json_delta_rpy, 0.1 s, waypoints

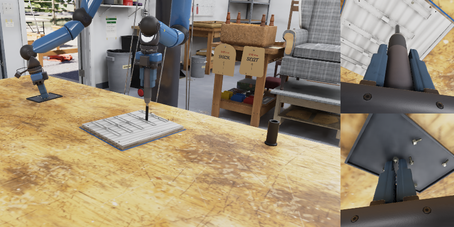R 465 -330 778, -20 16 -97, -64 -77 1, 7. L 420 286 941, 0 0 -100, -20 98 -1, 31. Base. Camera 1426 1058 1244, -79 -52 -32, -56 83 5

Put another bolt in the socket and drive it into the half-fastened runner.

{"right": {"position": {"x": -0.5, "y": -0.5, "z": -2.3}, "rotation": {"roll": -0.2, "pitch": -0.2, "yaw": -0.5}, "grip": 0.09}, "left": {"position": {"x": 0.2, "y": 0.2, "z": -0.5}, "rotation": {"roll": 0.0, "pitch": 0.0, "yaw": 0.8}, "grip": 0.00}, "base": {"forward": 0.3, "left": -0.2, "turn_left": 0.0}}
